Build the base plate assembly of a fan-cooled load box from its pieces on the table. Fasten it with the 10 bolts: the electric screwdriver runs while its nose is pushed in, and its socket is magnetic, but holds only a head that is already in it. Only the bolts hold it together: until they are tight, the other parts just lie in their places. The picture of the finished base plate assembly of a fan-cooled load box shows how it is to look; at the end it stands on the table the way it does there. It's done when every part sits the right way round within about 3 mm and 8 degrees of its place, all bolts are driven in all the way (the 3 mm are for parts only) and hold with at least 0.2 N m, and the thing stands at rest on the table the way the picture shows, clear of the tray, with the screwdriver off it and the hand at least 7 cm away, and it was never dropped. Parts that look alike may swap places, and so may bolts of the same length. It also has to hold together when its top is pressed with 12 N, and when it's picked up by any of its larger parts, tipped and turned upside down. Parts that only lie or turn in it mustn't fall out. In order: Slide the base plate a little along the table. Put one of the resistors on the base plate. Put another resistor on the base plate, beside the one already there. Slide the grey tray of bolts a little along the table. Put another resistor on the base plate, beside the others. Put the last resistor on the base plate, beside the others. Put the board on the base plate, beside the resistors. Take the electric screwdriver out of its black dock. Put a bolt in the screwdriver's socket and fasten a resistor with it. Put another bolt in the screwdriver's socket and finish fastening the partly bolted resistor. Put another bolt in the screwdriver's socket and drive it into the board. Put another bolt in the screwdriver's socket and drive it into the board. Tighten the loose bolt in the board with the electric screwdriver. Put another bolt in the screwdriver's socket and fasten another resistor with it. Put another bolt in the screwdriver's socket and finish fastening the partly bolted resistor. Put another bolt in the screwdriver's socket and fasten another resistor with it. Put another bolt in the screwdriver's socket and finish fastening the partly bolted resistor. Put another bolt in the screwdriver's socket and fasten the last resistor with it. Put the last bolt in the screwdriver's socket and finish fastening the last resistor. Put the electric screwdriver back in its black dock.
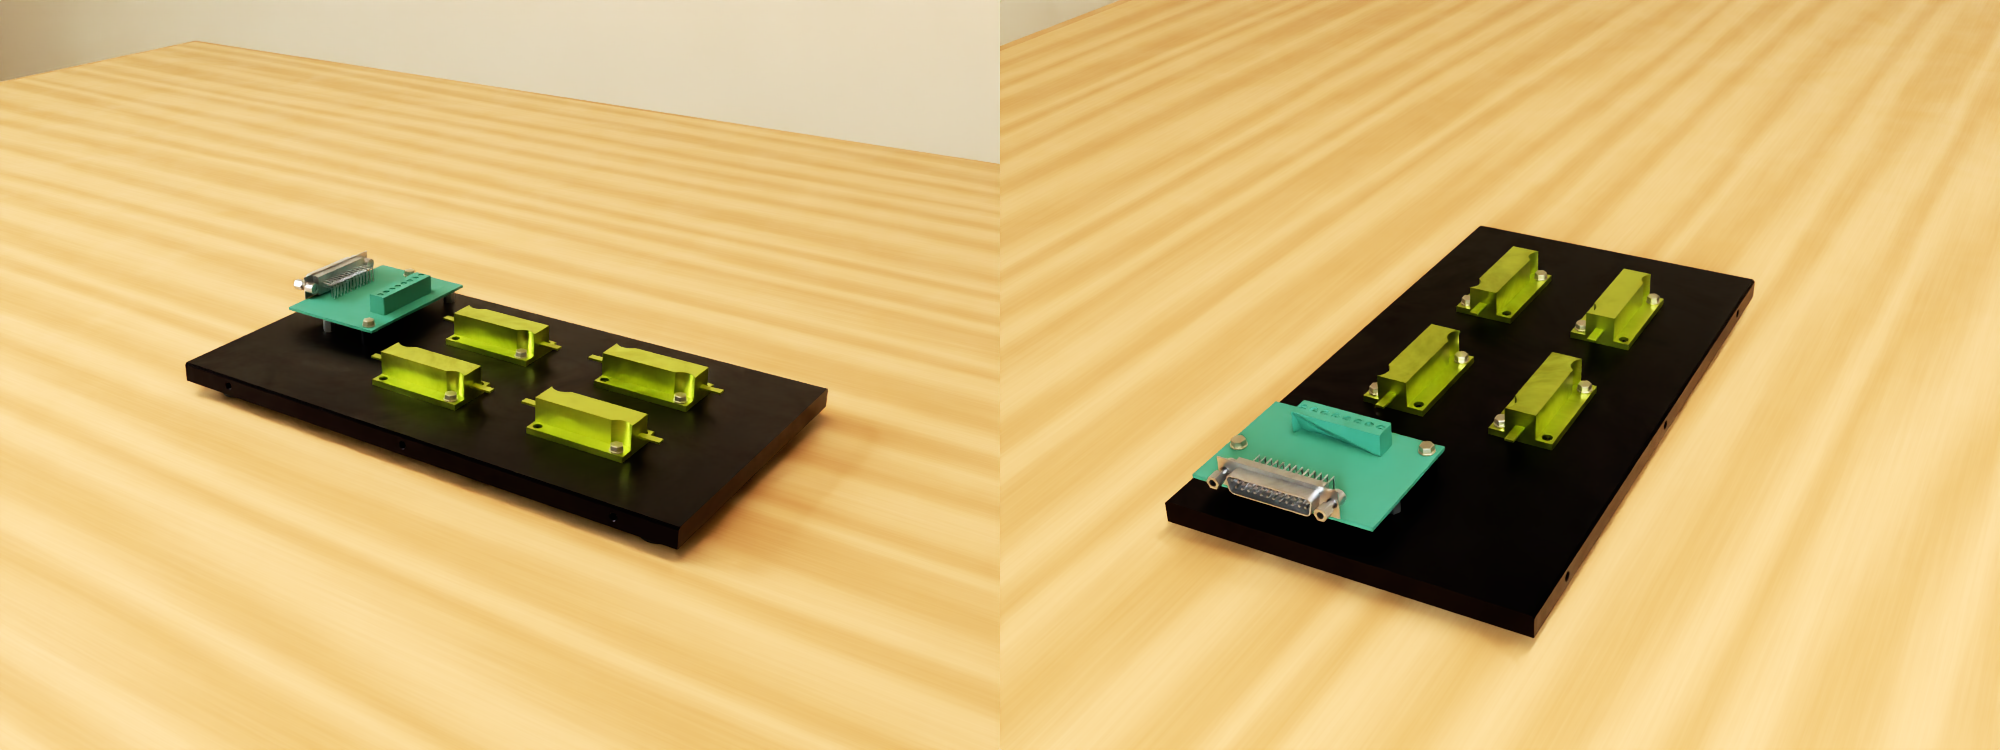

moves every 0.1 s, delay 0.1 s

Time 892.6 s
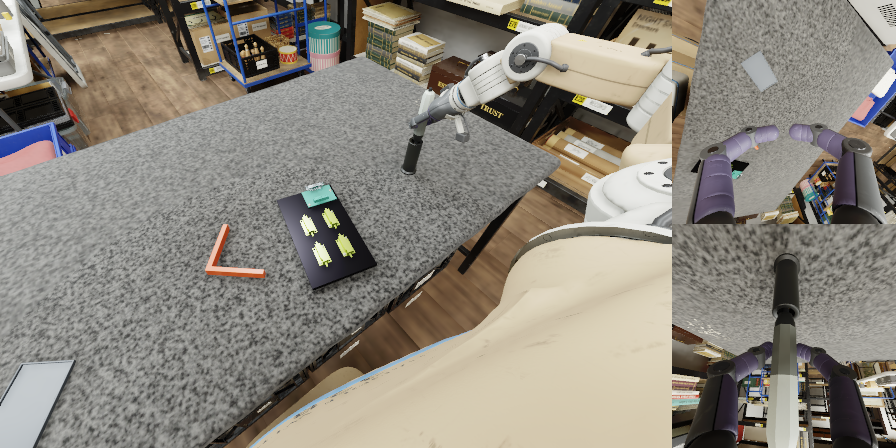C552 R557605414476576560407500464020t500482646i500518645e604542327 L369539252479594527412470537010t500514630i500487631e392485182 E463552

hold
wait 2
R500498498
R500499498
R500501498
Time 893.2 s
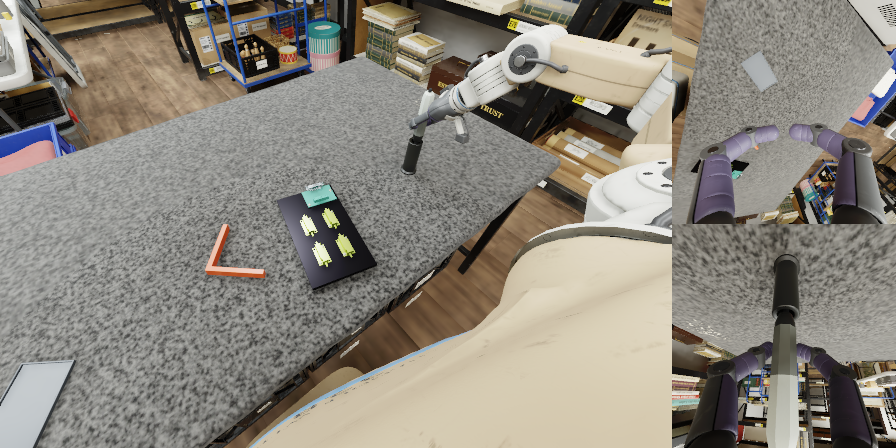C552 R557606413476576560407500464020t500482646i500518645e604542327 L369539252479594527412470537010t500514630i500487631e392485182 E463552

R500501498
R500502498
R501502498
R501502499
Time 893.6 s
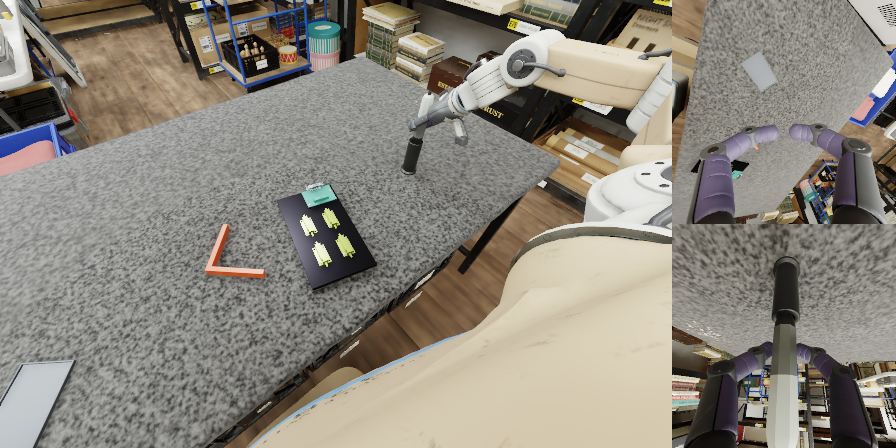C552 R557607413476576560407500464020t500482646i500518645e604542327 L369539252479594527412470537010t500514630i500487631e392485182 E463552

R500501499
R500501498
R501502498
R501502498
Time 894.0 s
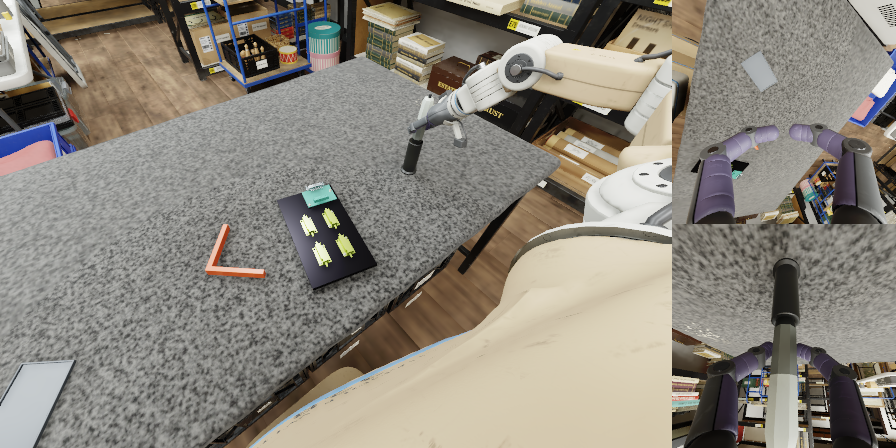C552 R557609414476576560407500464020t500482646i500519645e604542327 L370539252479594527412470537010t500514630i500487631e392485182 E463552

R500497498
hold
hold
hold
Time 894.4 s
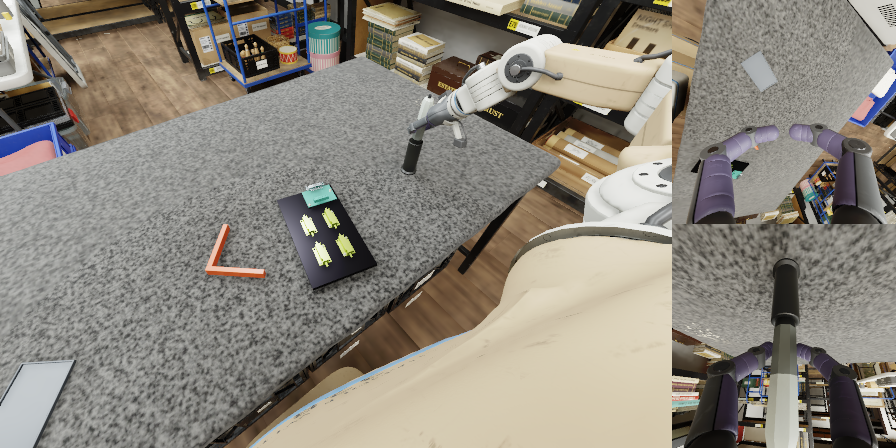C552 R557609414476576560407500464020t500482646i500519645e604542327 L370539252479594527412470537010t500514630i500487631e392485182 E463552

hold
hold
hold
R501498498
hold
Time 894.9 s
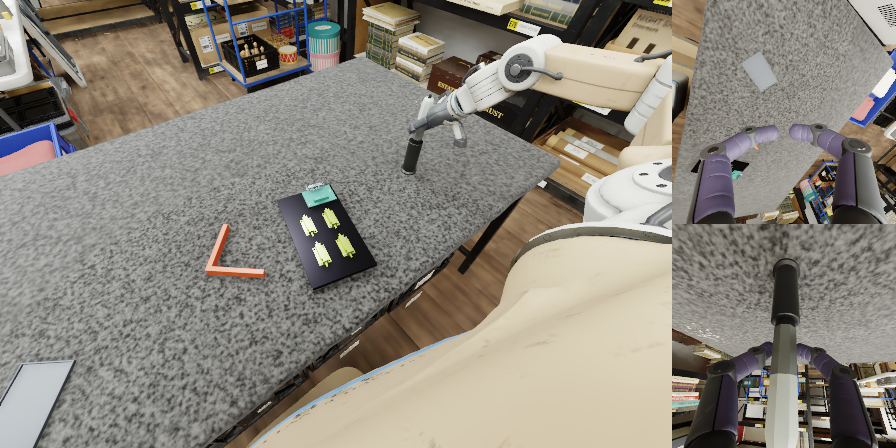C552 R557609414476576560407500464020t500482646i500519645e604542327 L370539252479594527412470537010t500514630i500487631e392485182 E463552

Rt500528486i500459475
Rt500513495i500481492
Rt500499500i500500501
Rt500498500i500501500
Rt500499500
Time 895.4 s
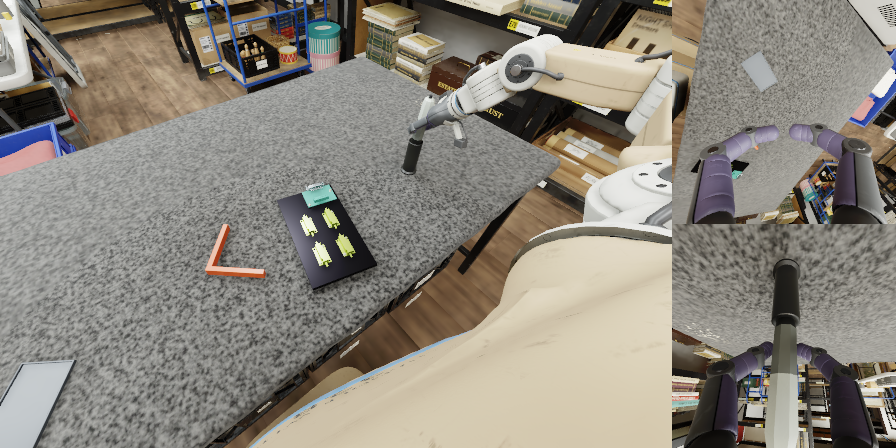C552 R557609414476576560407500464024t500480646i500521646e604542327 L370539252479594527412470537010t500514630i500487631e392485182 E463552

Rt500499500i500501500
R500499497t500497500i500502500
R502498492t500484500i500516500
R504497487t500494500i500506500
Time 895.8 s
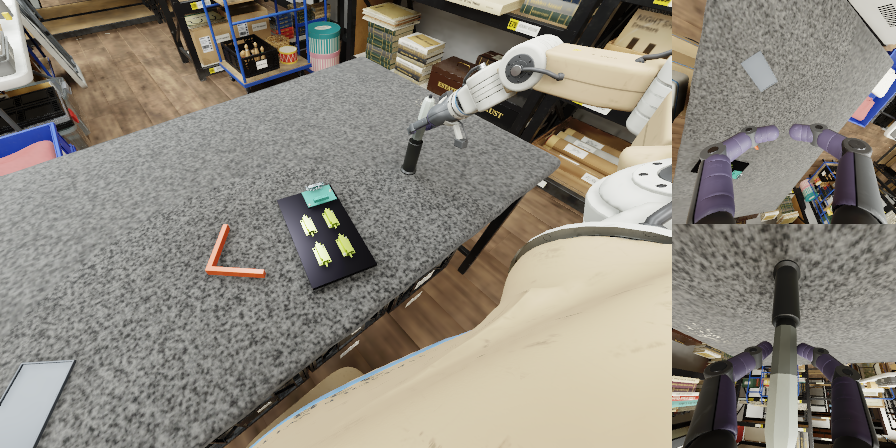C552 R557609413476576560407500464029t500477646i500523646e604542327 L370539252479594527412470537010t500514630i500487631e392485182 E463552

R507496481t500489500i500513500
R509494475t500491500i500509500
R511489472t500491500
R512484470
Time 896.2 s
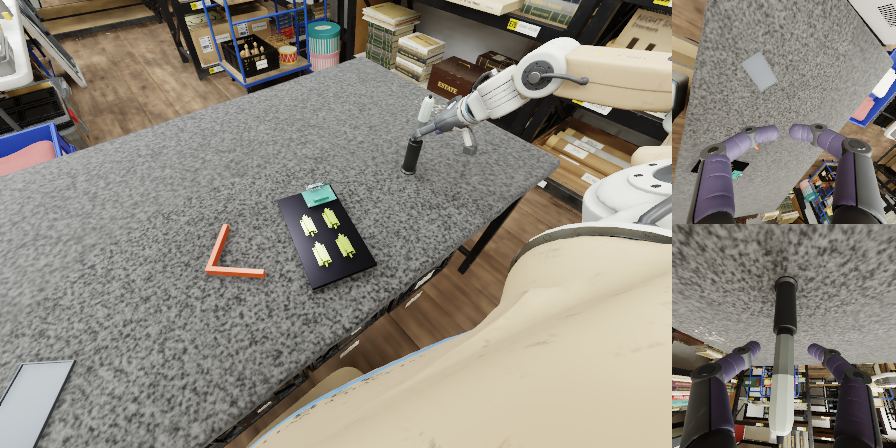C552 R560607405477576560407500464058t500462646i500537646e609539322 L370539252479594527412470537010t500514630i500487631e392485182 E463552

R512482472
R510483476
R507485482
R504487487
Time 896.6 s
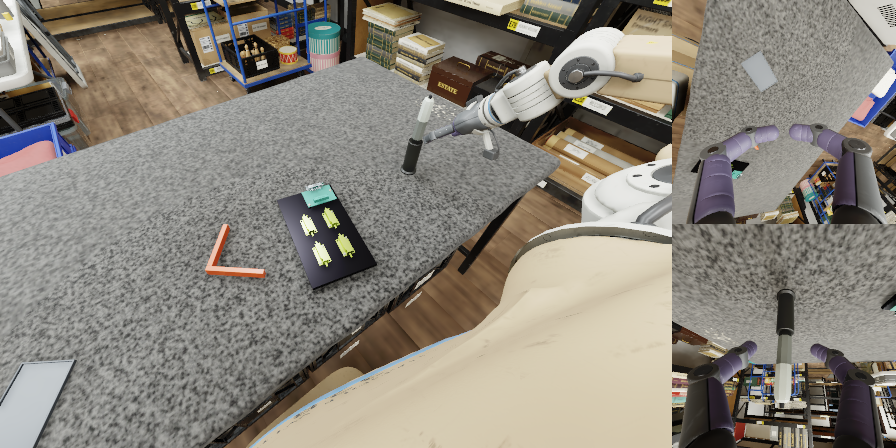C552 R565601394477576561407500464063t500460646i500539646e616531313 L369539253479594527412470537010t500514630i500487631e392485182 E463552

R502492493
R501496496
hold
hold
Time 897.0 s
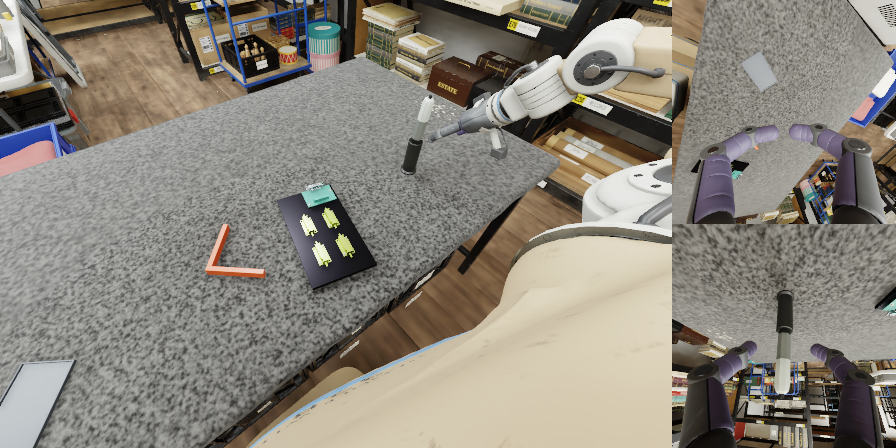C552 R566598392476576560407500464063t500460646i500539646e618529310 L369539253479594527412470537010t500514630i500487631e392485182 E463552

hold
hold
hold
hold
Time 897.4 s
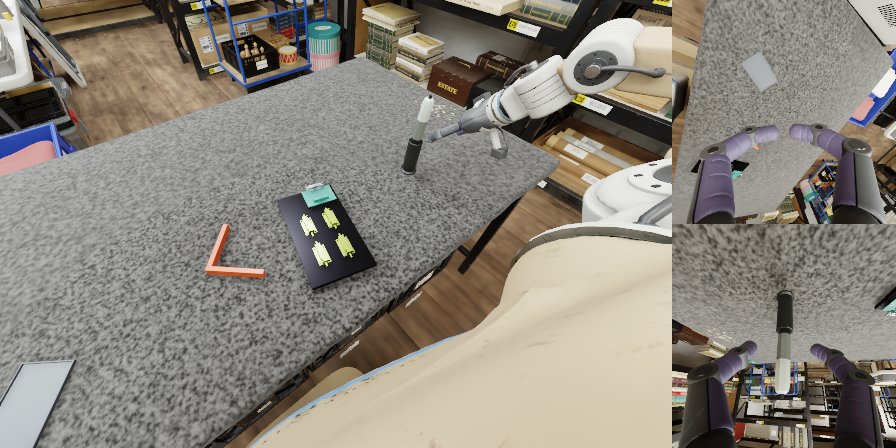C552 R566598392476576560407500464063t500460646i500539646e618529310 L369539253479594527412470537010t500514630i500487631e392485182 E463552

hold
hold
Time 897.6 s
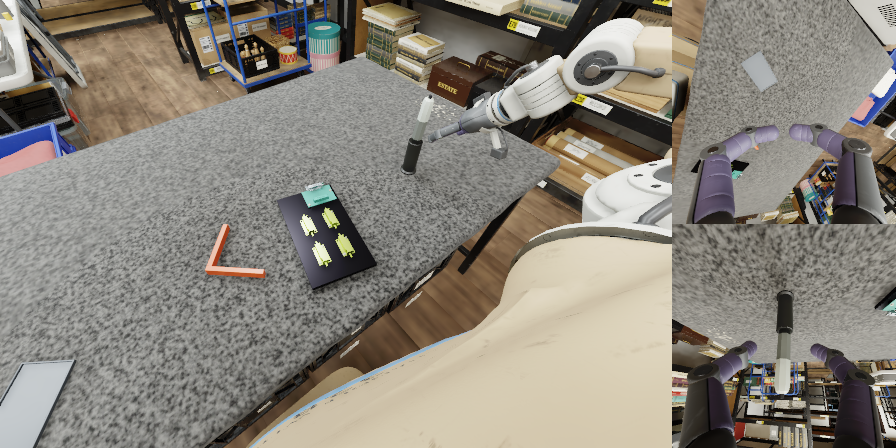C552 R566598392476576560407500464063t500460646i500539646e618529310 L369539253479594527412470537010t500514630i500487631e392485182 E463552

hold
hold
hold
hold
hold
hold
R500498499
done
